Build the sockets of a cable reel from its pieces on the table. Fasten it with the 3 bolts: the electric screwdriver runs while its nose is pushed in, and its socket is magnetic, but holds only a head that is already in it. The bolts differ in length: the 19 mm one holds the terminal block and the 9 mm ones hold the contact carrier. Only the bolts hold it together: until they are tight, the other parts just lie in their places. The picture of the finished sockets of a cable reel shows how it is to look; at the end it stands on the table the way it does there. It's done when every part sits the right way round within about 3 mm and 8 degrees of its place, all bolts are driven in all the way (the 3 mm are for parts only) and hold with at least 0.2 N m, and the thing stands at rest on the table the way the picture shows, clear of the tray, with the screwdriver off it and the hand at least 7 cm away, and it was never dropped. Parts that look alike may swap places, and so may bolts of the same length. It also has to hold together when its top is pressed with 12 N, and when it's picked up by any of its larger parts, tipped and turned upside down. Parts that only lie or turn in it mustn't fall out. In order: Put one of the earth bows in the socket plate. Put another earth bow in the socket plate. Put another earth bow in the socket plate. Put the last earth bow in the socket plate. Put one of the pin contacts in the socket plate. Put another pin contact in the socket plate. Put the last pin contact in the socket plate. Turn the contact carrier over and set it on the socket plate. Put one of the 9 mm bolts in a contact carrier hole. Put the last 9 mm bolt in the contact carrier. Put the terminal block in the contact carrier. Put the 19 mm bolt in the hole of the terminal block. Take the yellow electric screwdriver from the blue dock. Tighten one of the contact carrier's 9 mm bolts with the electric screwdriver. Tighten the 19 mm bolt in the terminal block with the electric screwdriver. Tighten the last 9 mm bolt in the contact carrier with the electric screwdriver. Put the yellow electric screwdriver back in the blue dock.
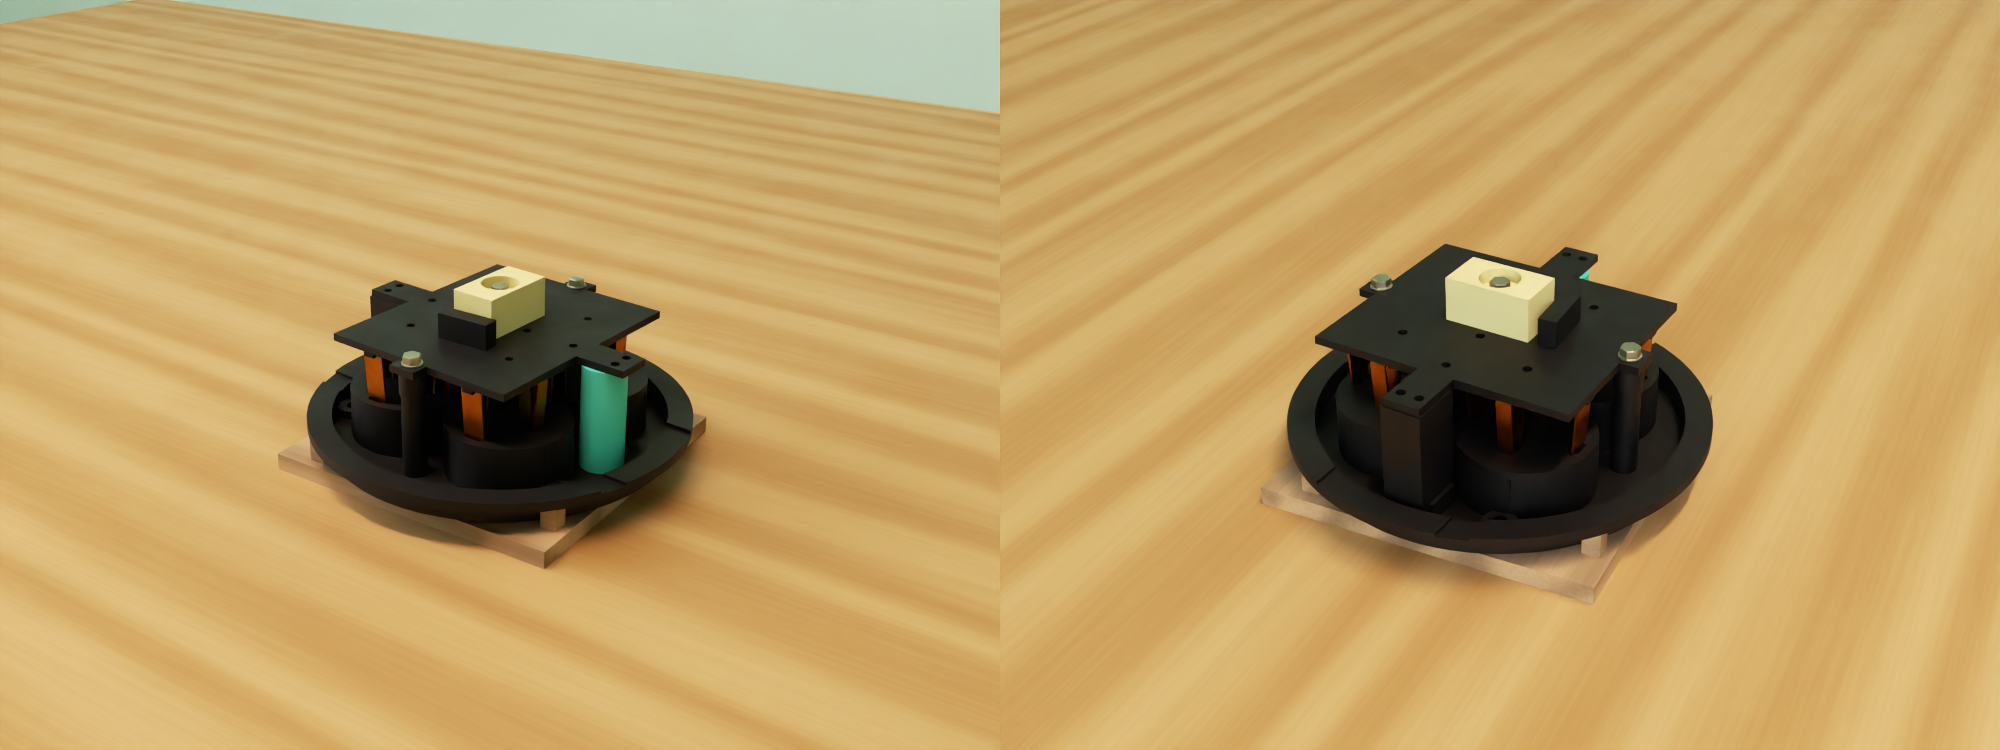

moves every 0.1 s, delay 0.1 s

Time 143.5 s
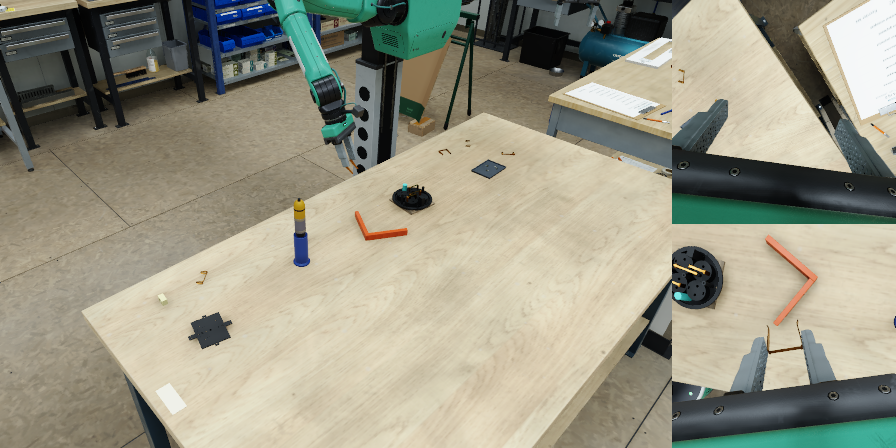C536 R511690587528595486452501412036e462589668 L716634749500600500600500498110e721601839

R524520500509511515500
R520518500509511513500e506604489
R517518502509511513500 Le500501498
R523515503509510512500
R527515503510510512500
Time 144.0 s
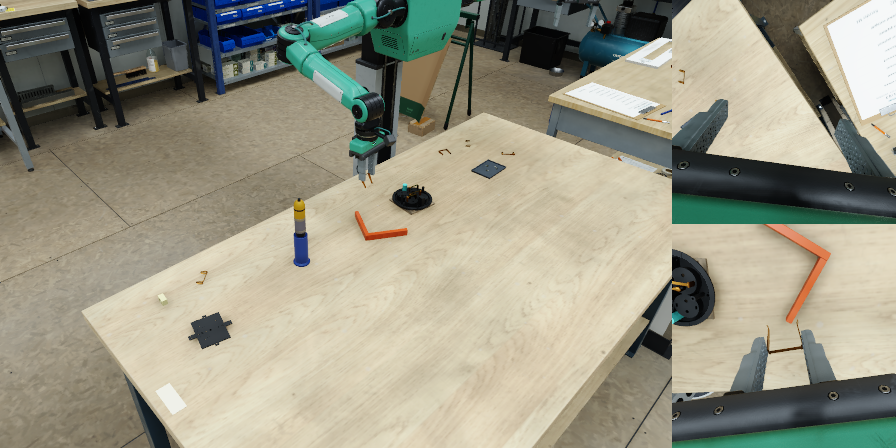C536 R523701587500600501435501424036e466629659 L716634749500600501600500498110e721602839

R530518504511509512500
R530517503511508511500
R528517503511508510500
R526516502511508509500e550514482
R524514502511508508500e548503482
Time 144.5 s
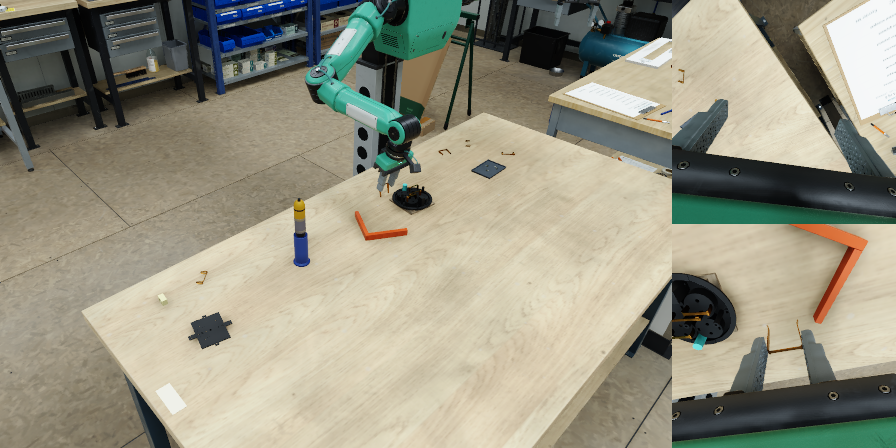C536 R538711588482596522422500437036e491654650 L716634749500600500600500498110e721601840

R521511501509507507500e543499484
R516509501507505505500
R511506502505504504500e524499492
R506503502
hold
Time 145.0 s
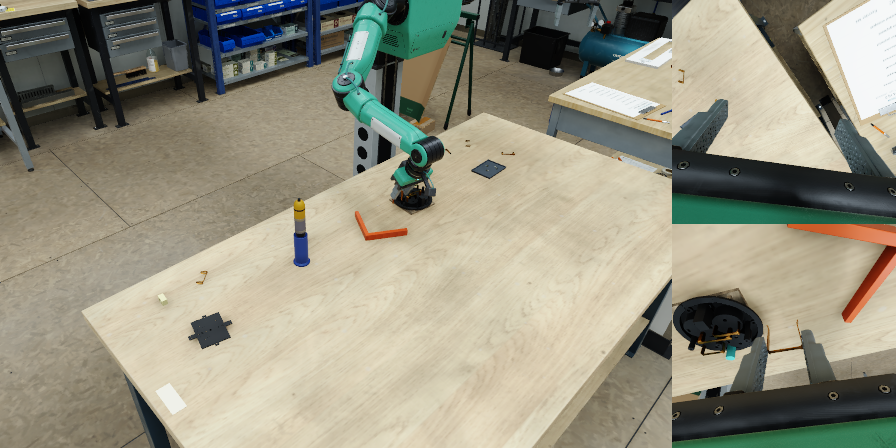C536 R548717588475588540416500446036e510655643 L716634749500600500600500498110e720601840

hold
hold
hold
hold
hold
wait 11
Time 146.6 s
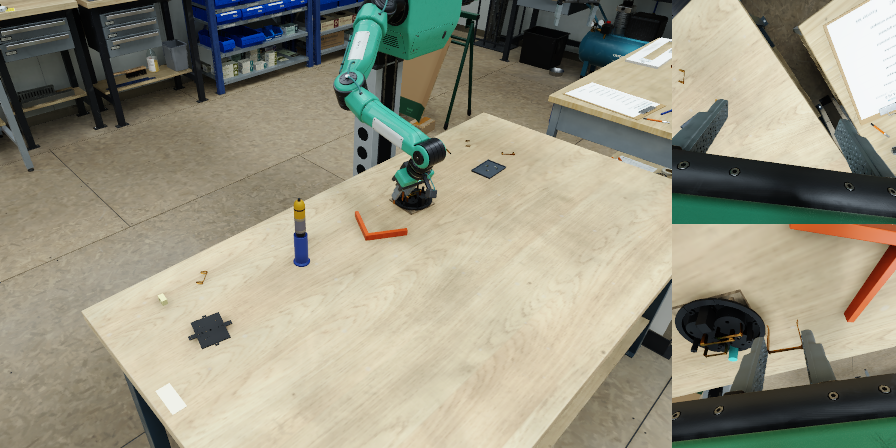C536 R549718588474588540415500447036e510654643 L716634749500600500600500498110e720601840

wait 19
R501499503
R501499507500500499500e497497500
R502499513499501498500
R504499521497501497500e479494505
R506500527497501496500
R506499529497501495500
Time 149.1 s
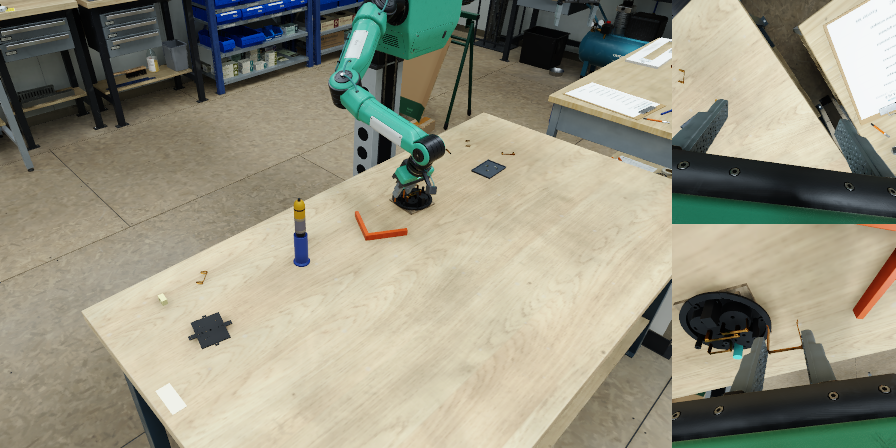C536 R550718593477589538415500447036e504653644 L716634749500600500600500498110e720601840

R506499529497501495500
R507499529497501495500
R507500527497502496500
R506500522498502497500
R505500517499501497500
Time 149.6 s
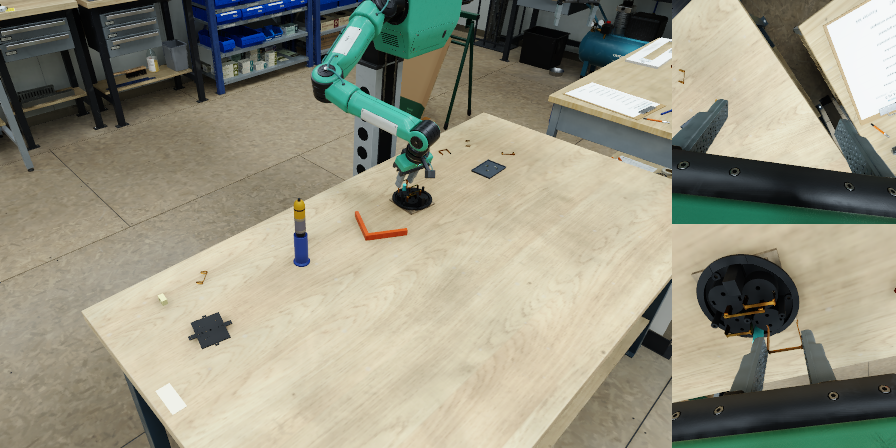C536 R554718608485593533414504449036e491650649 L716634749500600500600500498110e721601840

R504501512
R502503509
R501504506
R500505504
R500507502
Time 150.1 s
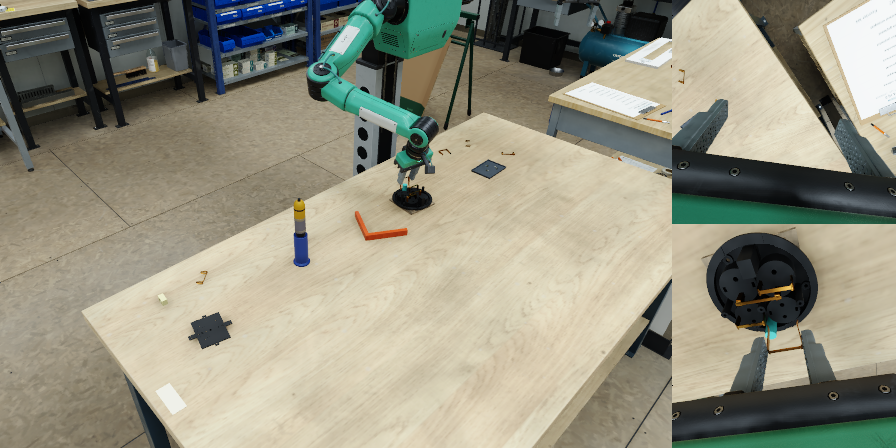C536 R555720614487594532414506449036e488650650 L716634749500600500600500498110e721601840

R500508501
R500507501
R500505501
R499504501
R499502501
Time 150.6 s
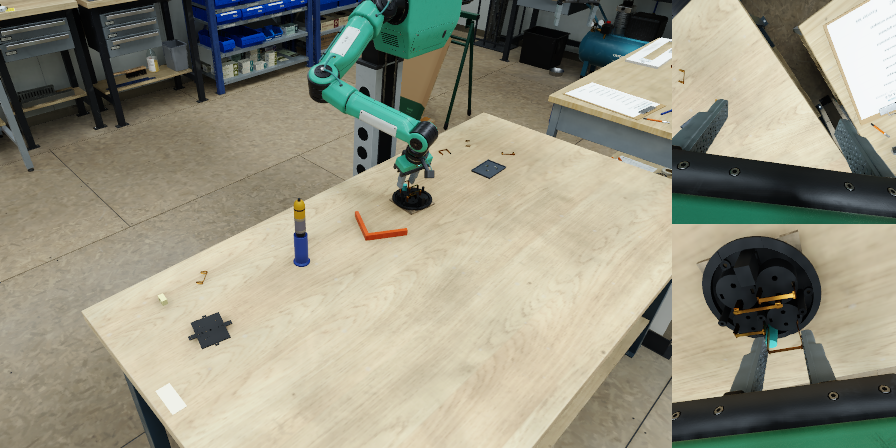C536 R556724614487594532414506449036e489652650 L716634749500600500600500498110e721601840

hold
R500499501
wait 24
R499500501
hold
R499501501
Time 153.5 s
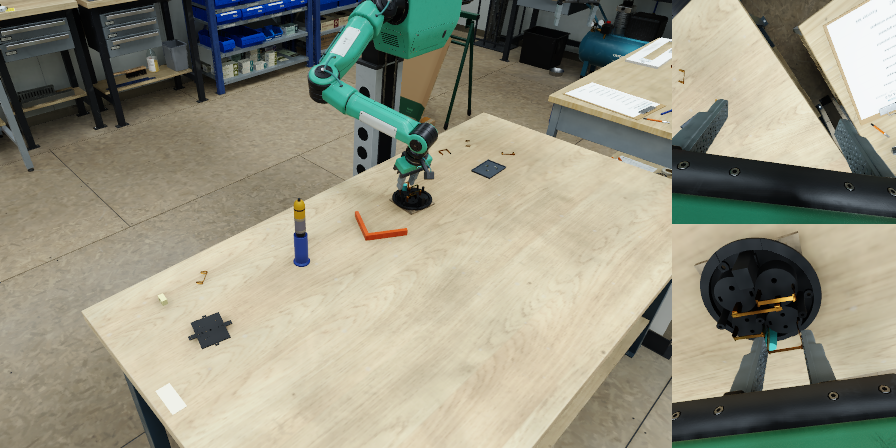C536 R555725614487594532414506449036e489652651 L716634749500600500600500498110e721601840

R500501501499500501500
R500501501
R500500501
R499500501
R499500501
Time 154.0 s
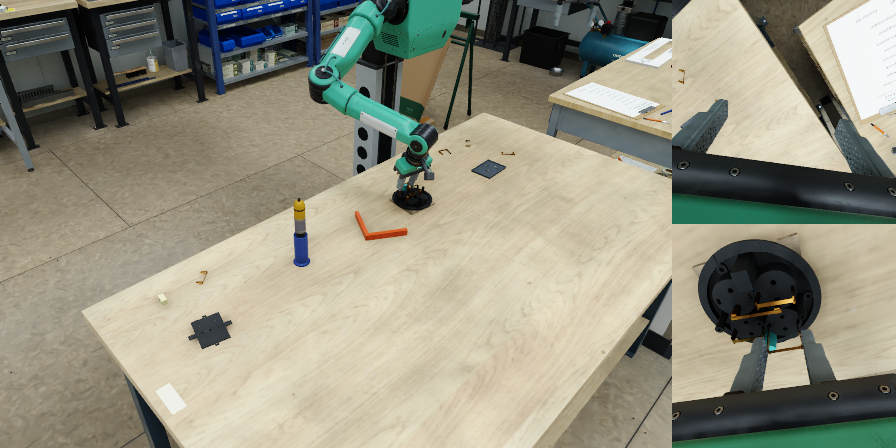C536 R555725614487594531414505449036e489652651 L716634749500600500600500498110e721601840

R499501501
hold
R500499501
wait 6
R499499501
hold
hold
hold
R499499501
hold
R499500501
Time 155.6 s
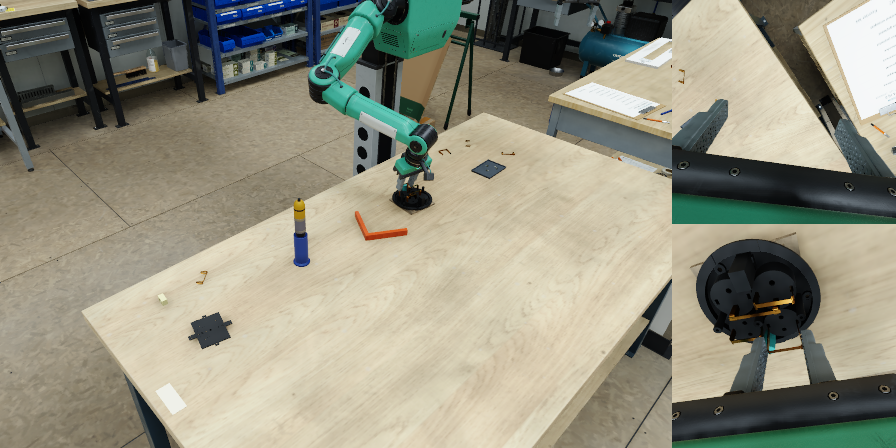C536 R555726614486594531414505449036e489652651 L716634749500600500600500498110e721601840

R499500501500500501500
R500500501499500502500
R500500501498500503500
R500501501498500503500
R500501501
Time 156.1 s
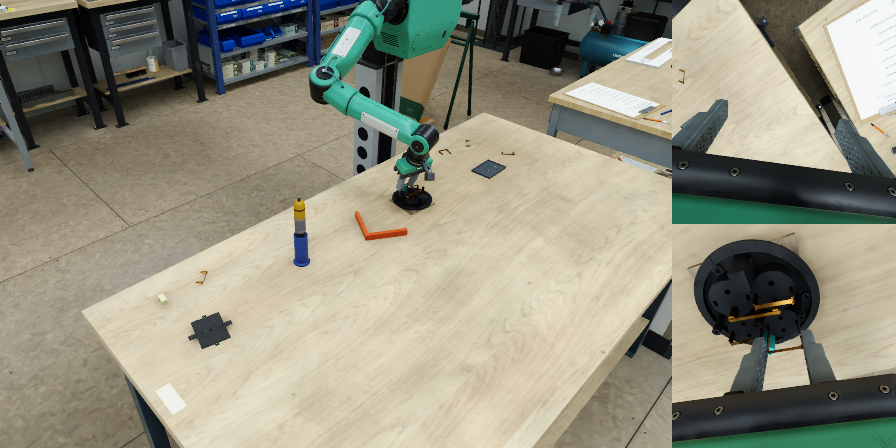C536 R555726614484594530414501449036e490653650 L716634749500600500600500498110e721601840

R500500502
R499500502
R499500502499499500500
R499499502
R499499503500498500500
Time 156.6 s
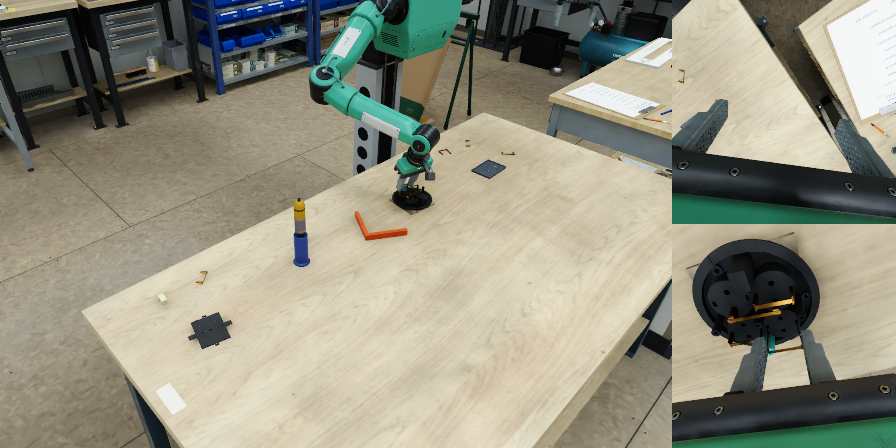C536 R555726614482594529414500449036e490653650 L716634749500600500600500498110e721601840

hold
R499500502500498500500
R499500501500498500500
R499500501500498500500
hold
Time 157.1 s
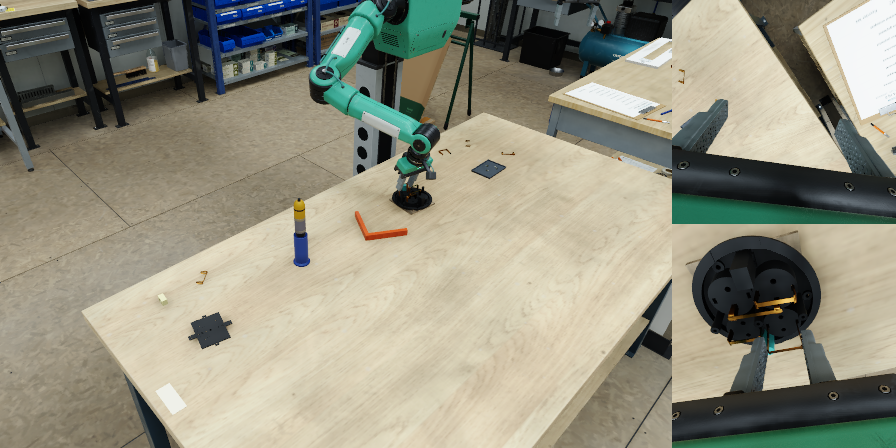C536 R555727615482594528416500446036e490653650 L716634749500600500600500498110e721601840

R500500502500498500500
R500500501502499501500
R501500500504500503500
R501500499505501504500
R501499499505501503500
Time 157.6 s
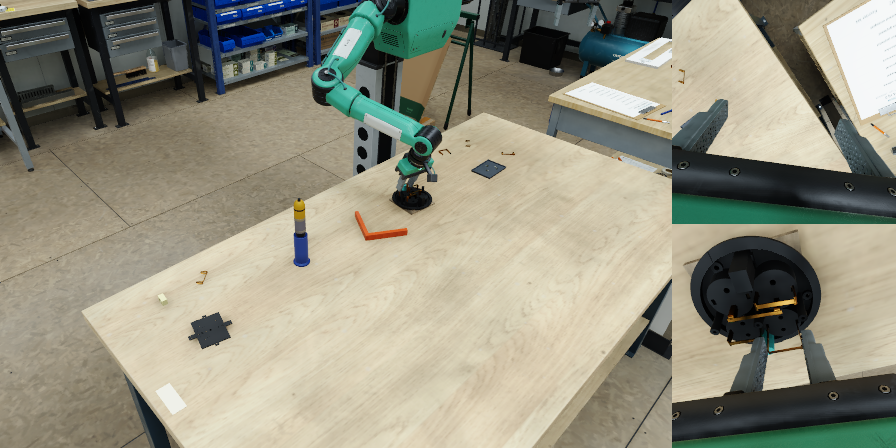C536 R555727615479592532416500445036e492654650 L716634749500600500600500498110e721601840

R501499499505502503500
R501499499505502503500
R501500499503501502500
hold
R500500501
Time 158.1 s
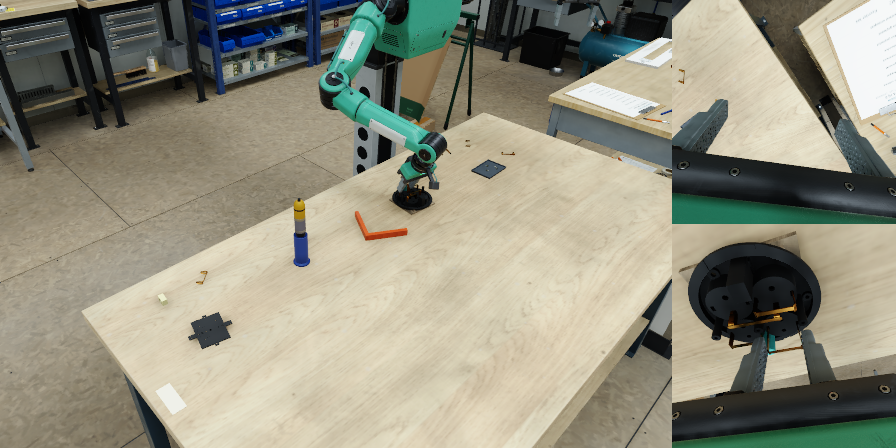C536 R556727614475588540415500447036e498656648 L716634749500600500600500498110e721601840

R500501501
hold
R500501501
hold
R500501501
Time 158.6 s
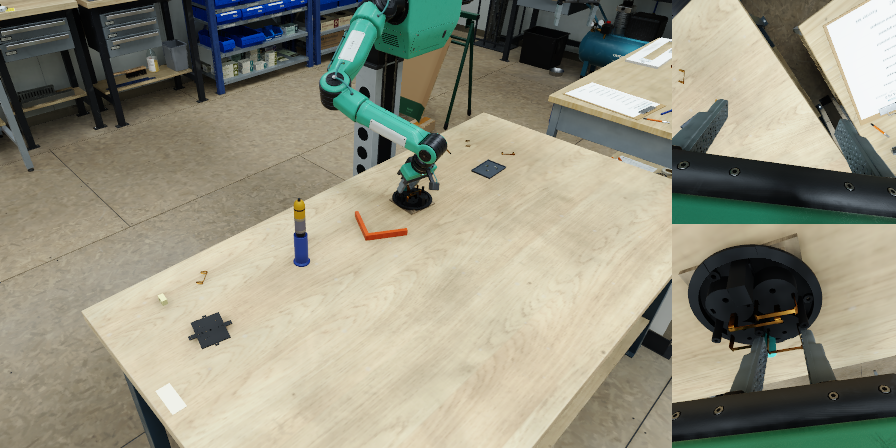C536 R556728614475588540415500447036e498657648 L716634749500600500600500498110e720601840

R499501501
R499501501
hold
hold
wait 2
Re503494496
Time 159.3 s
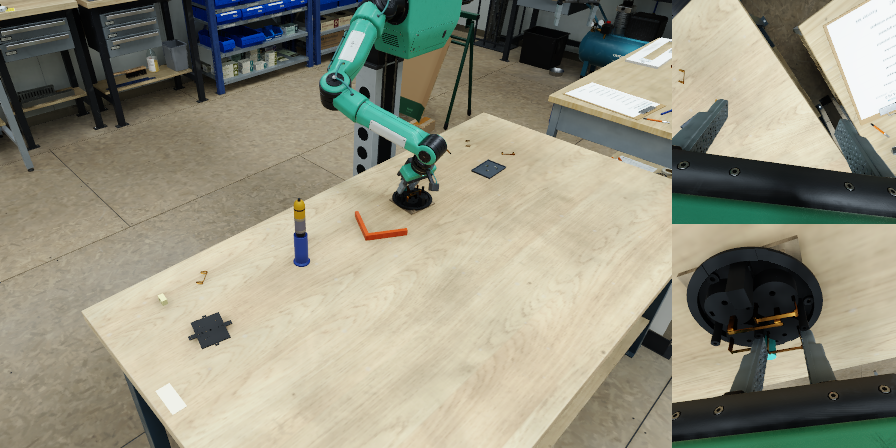C536 R556729614475589539415500447036e498657648 L716634749500600500600500498110e721601840

hold
hold
R500499501500500500514
R500499501500500500507
hold
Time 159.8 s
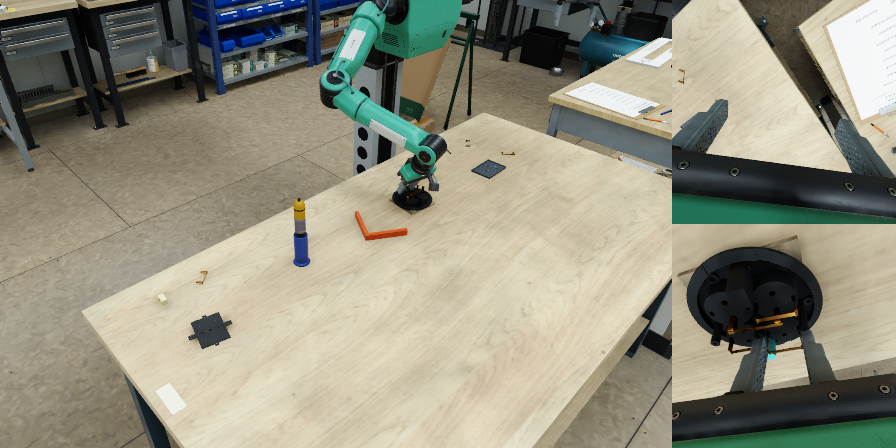C536 R556729614475588540415500447037e498655648 L716634749500600500600500498110e721601840

hold
hold
R499497501
R499495501
R500491500499500500500
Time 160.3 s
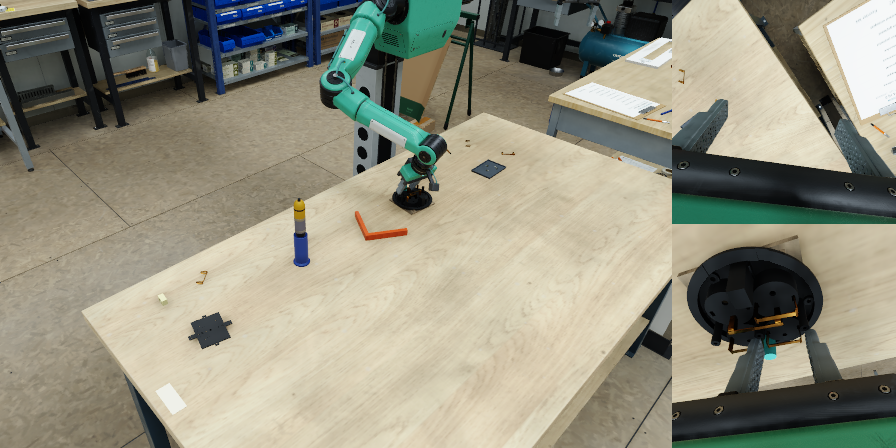C536 R556728614475588540415500447043e498655648 L716634749500600500600500498110e721601840

R501487499498500499500
R503481496494500496500
R505476492489500493500
R507473488485500491500
R508474486484500490500
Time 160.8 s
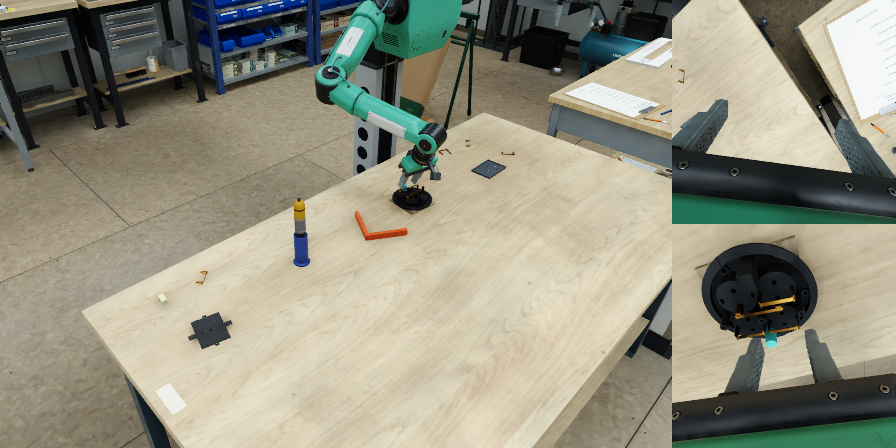C536 R557721612480593531415499447043e493651648 L716634749500600500600500498110e721601840

R508479489487500491500
R505485493491500494500
R502492497
R501497500499500499500
R500499501
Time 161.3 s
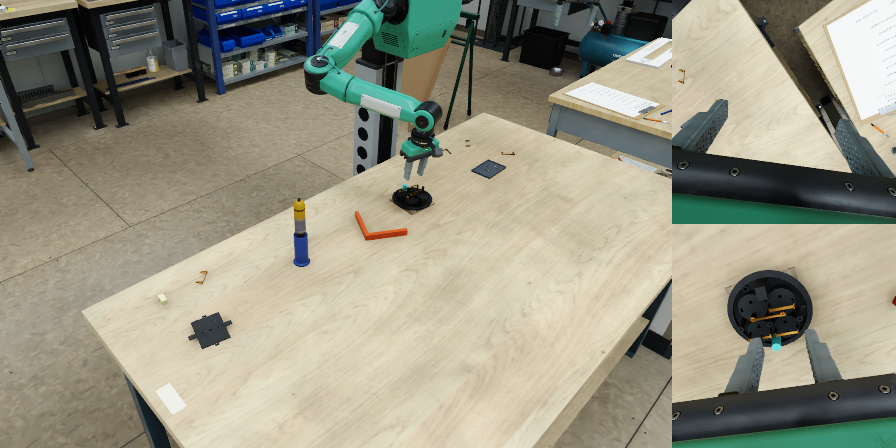C536 R560711606492599512415499447043e486644649 L716634749500600500600500498110e721601840

hold
hold
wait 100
R499495503499499500500
R497490505499497500500
R494482510500494500500
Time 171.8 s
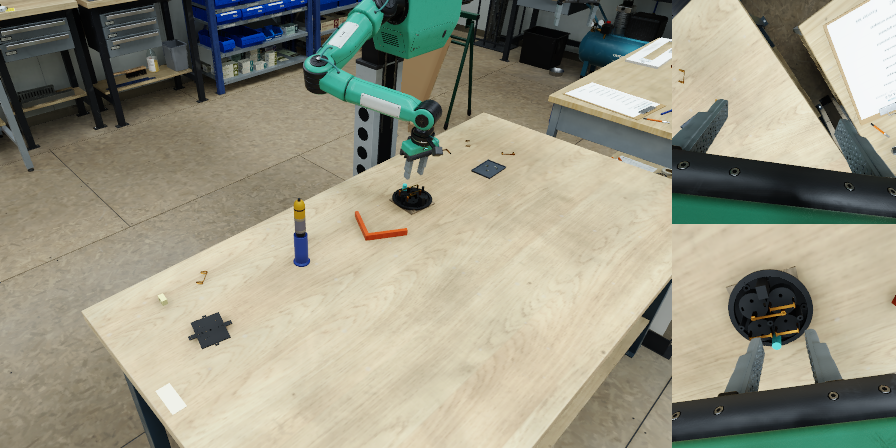C536 R560710607492599512416499446043e486644649 L716634749500600500600500498110e721601840

R491473514500492500500
R487464519499489500500
R485458523500487499500
R484456525500486499500
R484456524500485500500
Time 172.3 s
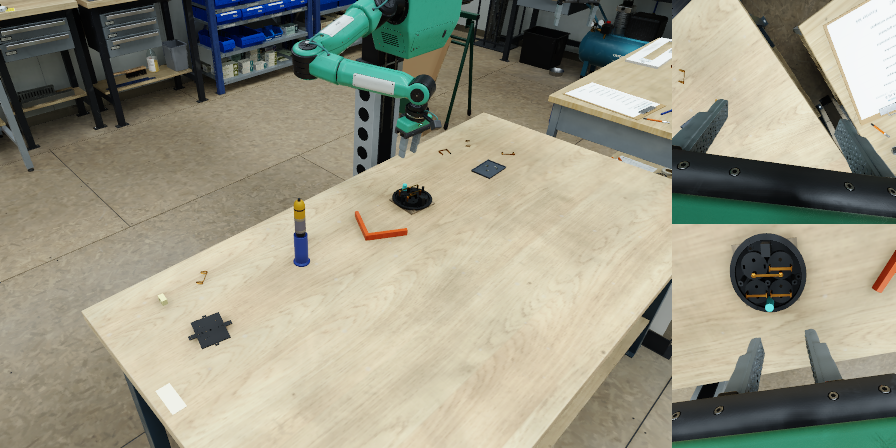C536 R554694616491599509427500432043e477634652 L716634749500600500600500498110e721601840

R484456524500485500500
R484456525500485499500
R483456525500486499500
R483456525500486499500
R485458524500487500500
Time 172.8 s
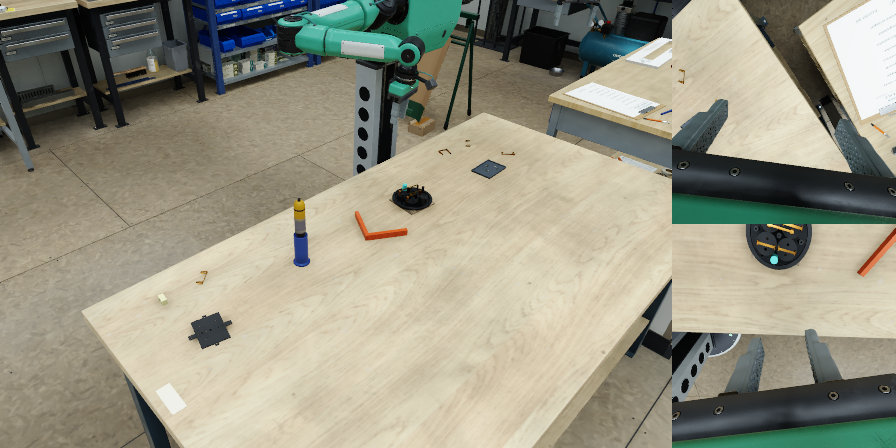C536 R546671628490599505448499415043e466617659 L716634749500600500600500498110e721601840

R486461523501488500500
R488466520501490500500
R488469518500491499500
R488471517500491499500e490489514
R489472518501492500500
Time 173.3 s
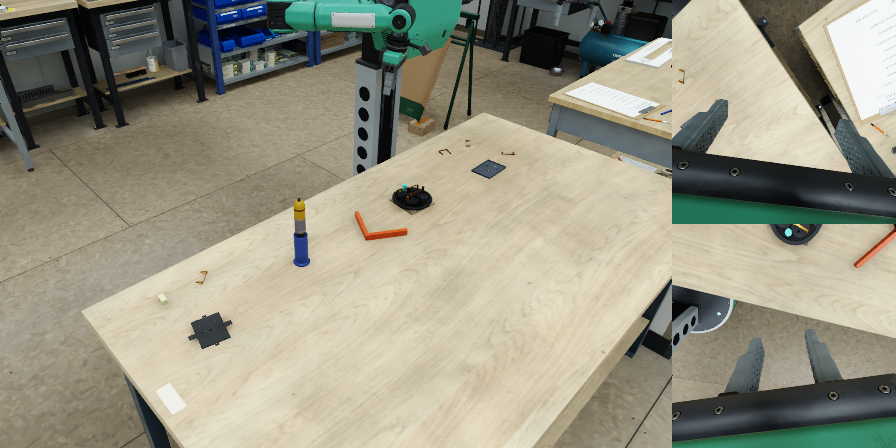C536 R539652639490599502466499406043e458605668 L716634749500600500600500498110e721601840

R491475516501493500500
R492479512500494500500
R494485508500496500500
R497490506500498500500
R499495503
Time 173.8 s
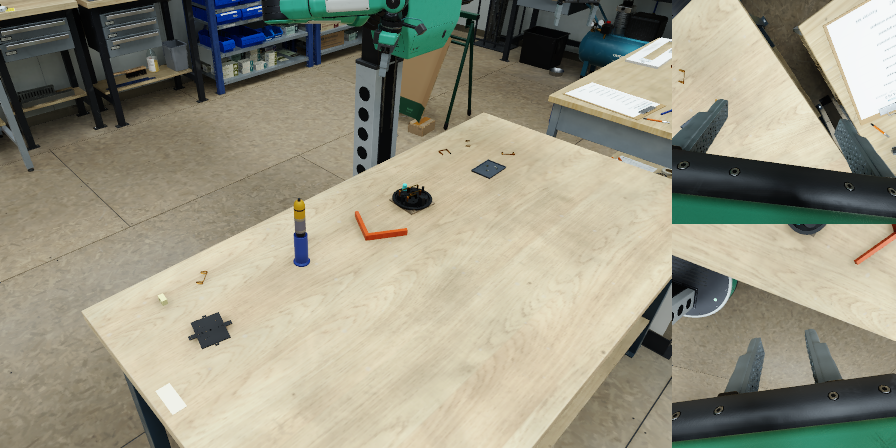C536 R535642645490599502476499403043e454600674 L716634749500600500600500498110e721601840

hold
hold
R499499501
hold
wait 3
B500495500
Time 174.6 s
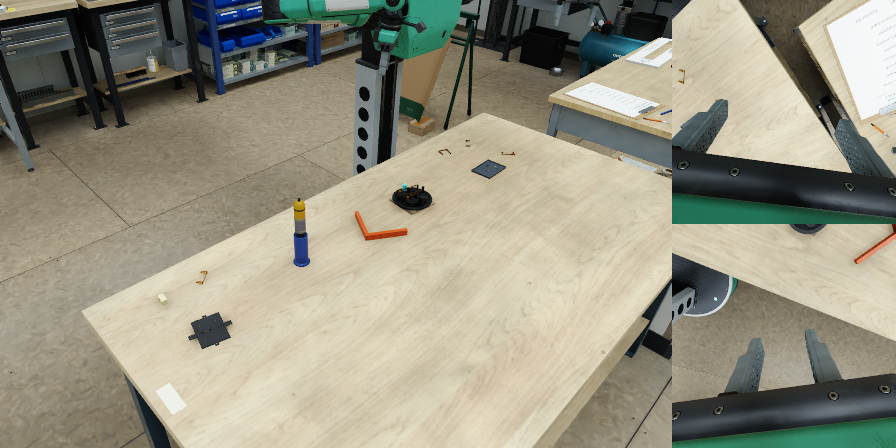C536 R535641645490599502477499403043e453600674 L716634749500600500600500498110e721601840

B500487500
B500478500
B500471500
B500463500
B499455500
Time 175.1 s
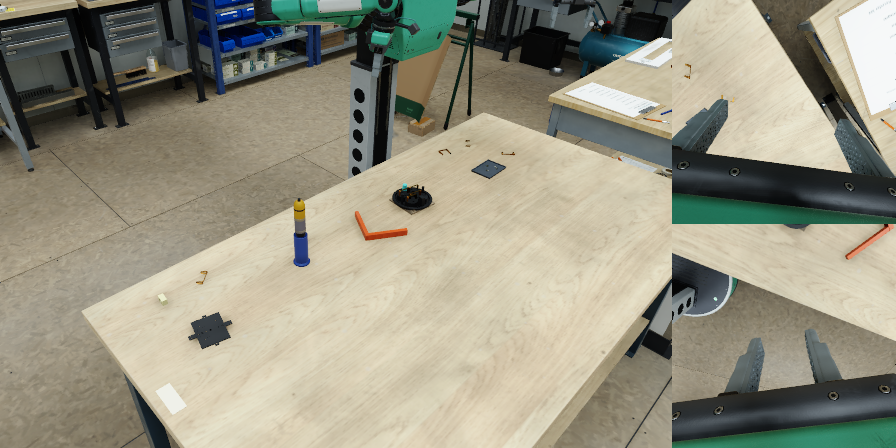C536 R528641638490599501477499403043e448600669 L709634742500600500600500498110e715601834

B499448500
B499442500
B500437500
B500433500
B500430500
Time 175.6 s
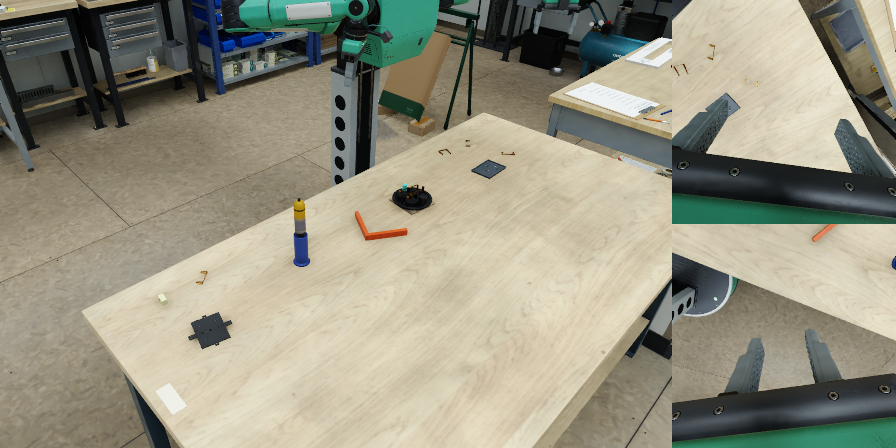C536 R506641618490599501477499403043e427600649 L687634722500600500600500498110e694601815

B499428500
B499428500
B499427500
B499430500
B499432500
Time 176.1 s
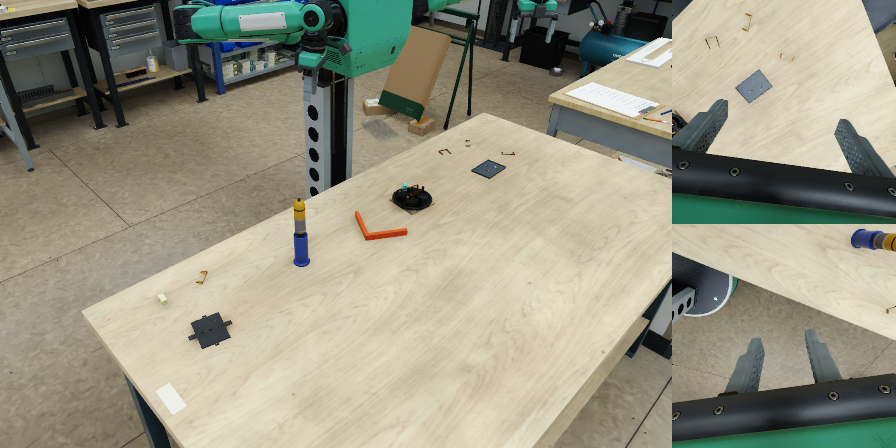C536 R478641591490599502477499403043e399600623 L659633696500600500600500498110e666601789

B500434500
B500439500
B500445500
B500451500
B500458500
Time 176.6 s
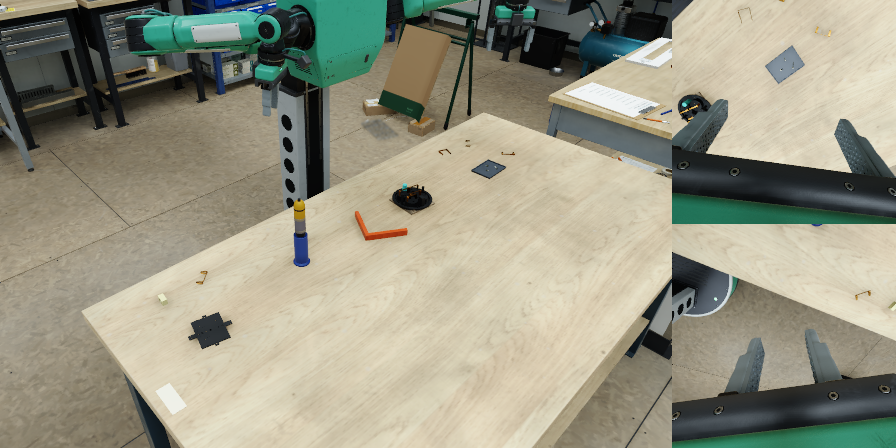C536 R454641569490599502477499403043e375600600 L635633673500600501600500498110e642601766

B499464500
B499473500
B500481500
B500490500
hold
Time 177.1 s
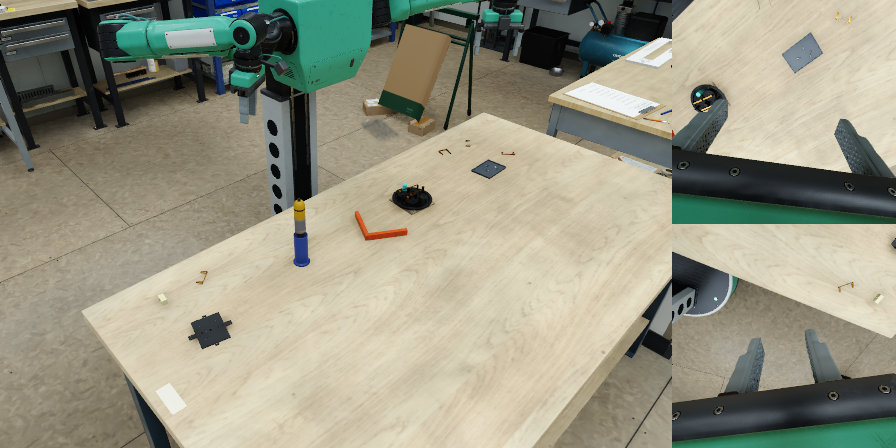C536 R443641558490599502477499403043e362601588 L624633663500600501600500498110e629601754

hold
hold
hold
hold
hold
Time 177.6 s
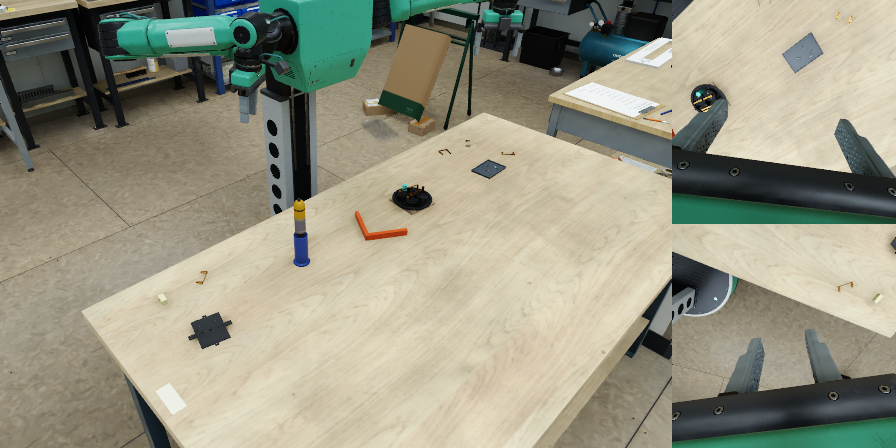C536 R443641559490599502477499403043e362600588 L624634663500600500600500498110e629601753

hold
hold
hold
hold
hold
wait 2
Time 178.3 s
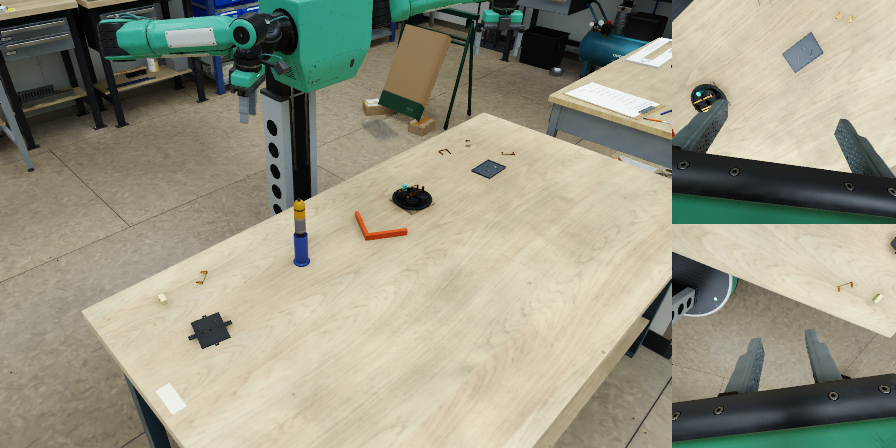C536 R443641559490599502477499403043e362600588 L624634663500600500600500498110e629601753

L499500501
L499503500499498501500
L498510499498496502500
L496517497496493504500
L494524496495490506500e500509507
Re501502498 L492530495494487509500
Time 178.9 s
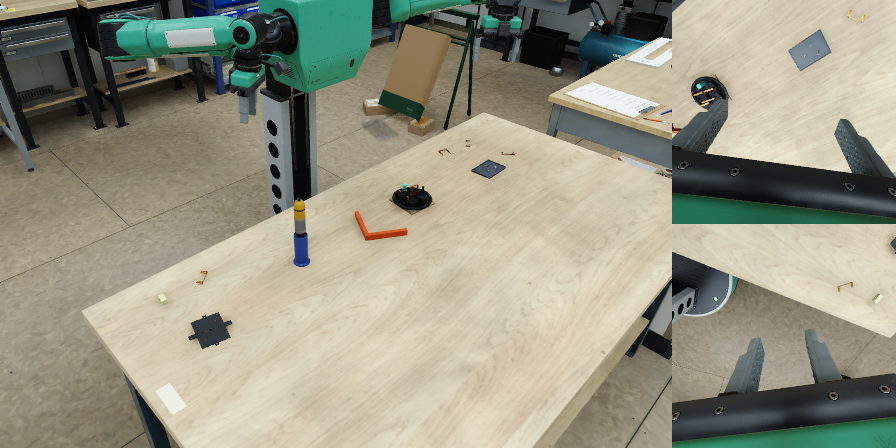C536 R443641559490599502477499403043e362600588 L623639662496600496600505506110e629603755

L489536495493483511500e498513512
L487541495493479513500
L484542494493477515500
L482546496493474517500e495517519
L480547498493470519500
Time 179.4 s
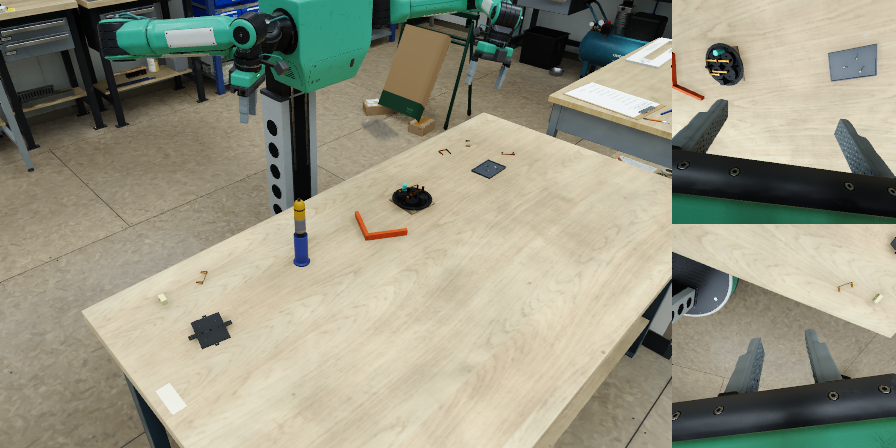C536 R443641559490599502477499403043e362600588 L616660658477595480588529538110e628611761

L479546500494467521500
L478545502495464523500e490516525
L479542504495462525500
L480540508496461527500
L483538512498460528500
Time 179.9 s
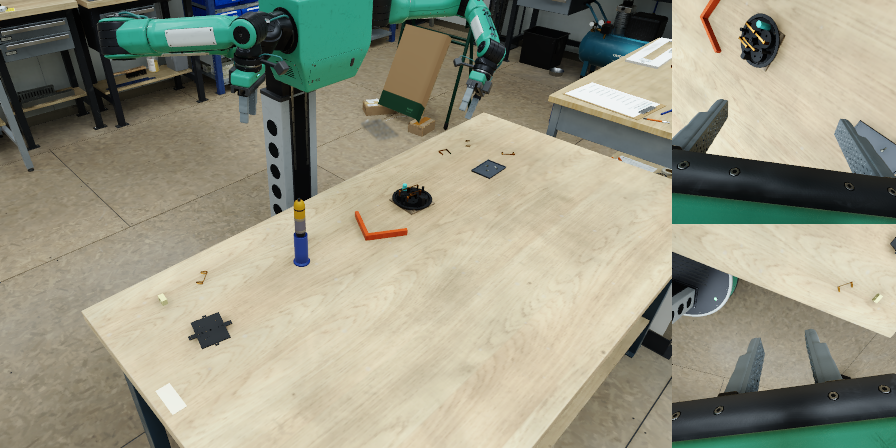C536 R443641559490599502477499403043e362600588 L605684658463579452530559575110e623619774

L486534515499458529500
L489530519499458529500
L493527523500458528500
L496526527500458527500
L498522530500460525500
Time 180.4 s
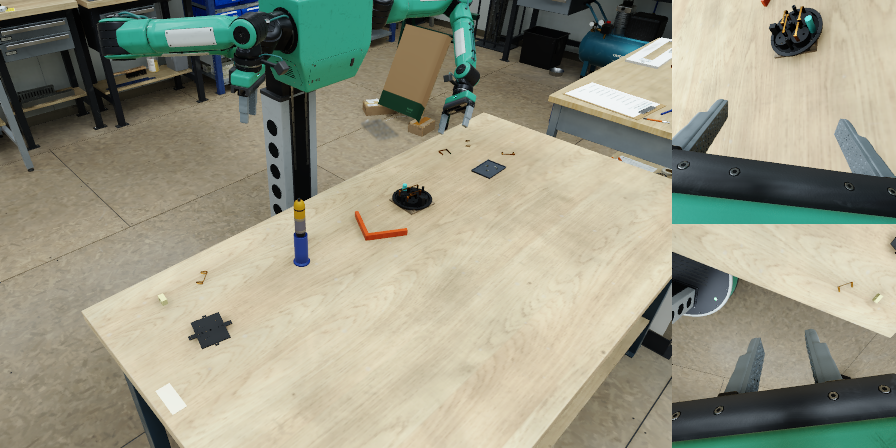C536 R443641559490599502477499403043e362600588 L600701668474561425442552562110e614623789

L501519533500462524500
L503517535499464522500
L504515536499467519500
L504512536499469516500
L504510535499472514500
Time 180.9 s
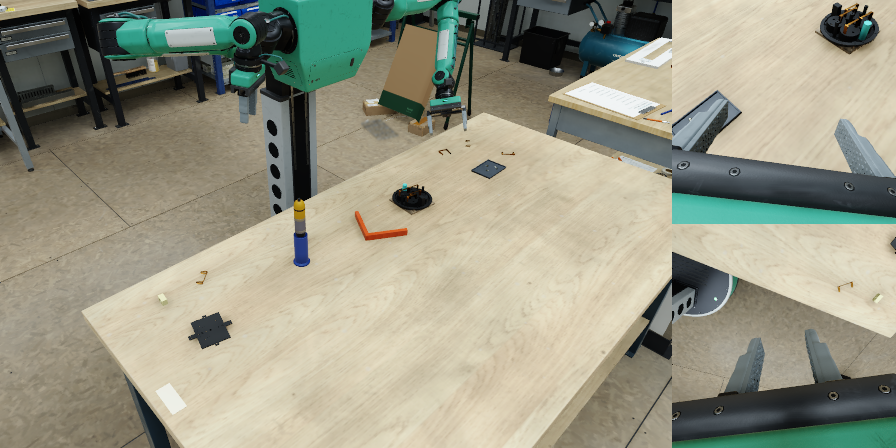C536 R443641559490599502477499403043e362600588 L601711685505556417402519507110e606619799

L503507532499476511500
L502505527499480509500
L502504522499484507500
L502503517499489505500
L501501511500494502500
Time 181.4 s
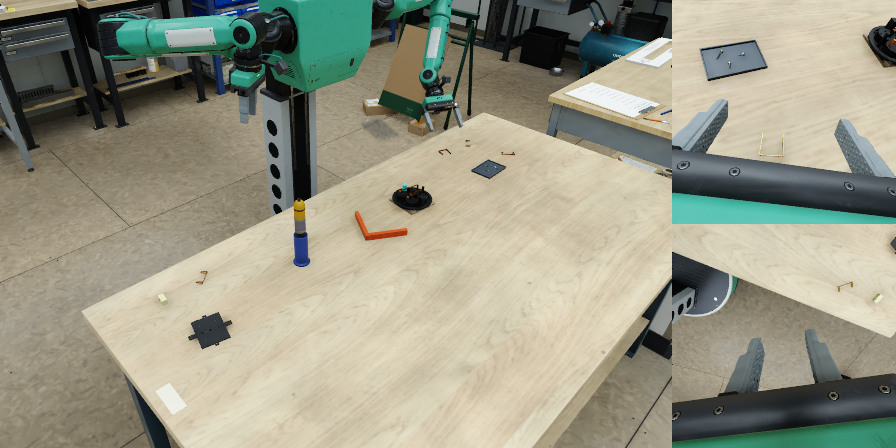C536 R443641559490599502477499403043e362600588 L603714699526557422405501469110e602615804

L500500505500497501500
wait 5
L499499501
hold
hold
hold
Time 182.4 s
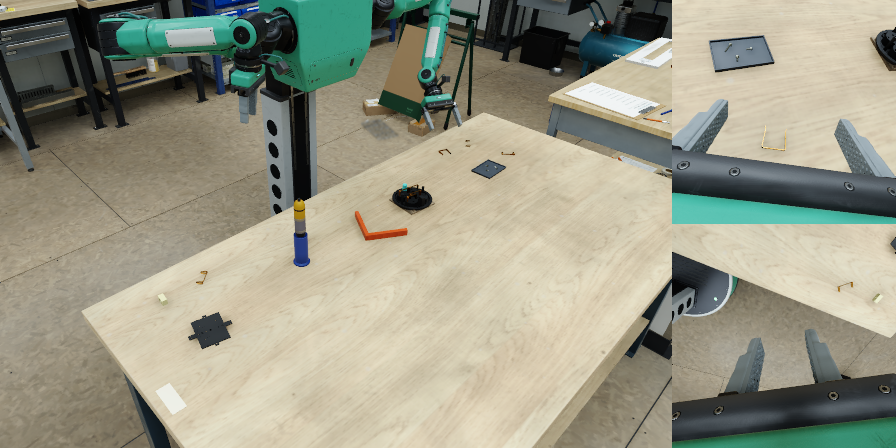C536 R443641559490599502477499403043e362600588 L603714701528558423406499465110e601615805

L500500501500500500494
L500503501
L499507500500500500483
L499513500
L499518501500500500481
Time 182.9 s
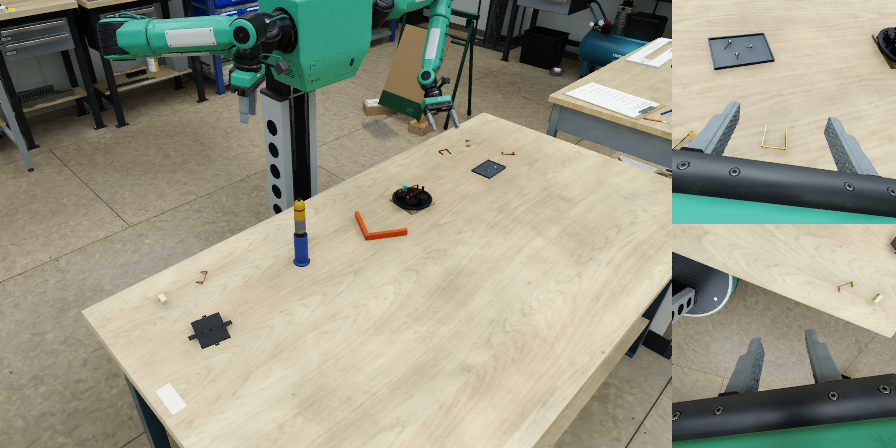C536 R443641559490599502477499403043e362600588 L603717701528558423406499465087e602615804

L499520501
L499521501500500500483
L499521500
L500518500500500500493
L500513500
